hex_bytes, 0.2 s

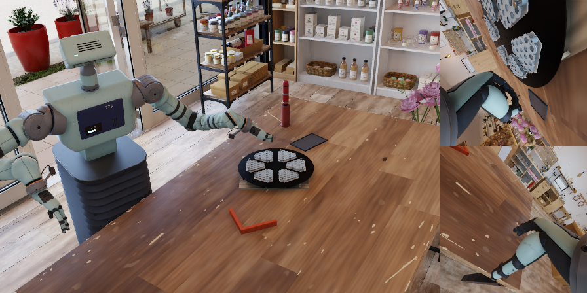R -572 859 1133, 1 100 0, 72 -1 -69, 81, tips 13 -11 103, 18 87 105, 3 89 105. L 153 917 1733, 63 48 61, -62 -17 77, 0, tips 14 -34 90, 16 -45 90, 6 -37 56. Base. Camera 1007, -3 48 88, 100 7 0

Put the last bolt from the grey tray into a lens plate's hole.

7F57FE8048008008000008008008008008008008008008007FF8027F3800800800FE28008008008008008008008008008225B77EA
